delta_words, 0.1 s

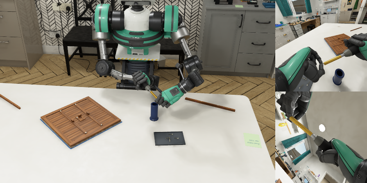R -29 828 1360, -78 10 -62, 18 -91 -37, 0, tips 36 65 102, 20 37 69, 5 35 70, -9 30 66, -21 29 65. L 106 874 1281, -41 84 35, 75 10 65, 0, tips 17 -38 106, 19 -51 108, 7 -45 63, -10 -43 57, -22 -41 52. Base. Camera 1027, 0 53 85, 100 0 0

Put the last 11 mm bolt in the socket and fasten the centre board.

R down 5 away 3 tipaway 3 cw 2 tipright 4t499505497i500506487m500508486r500511487l498512483 L away 1 tipaway 0t500497499i501505496r500500500l500500500
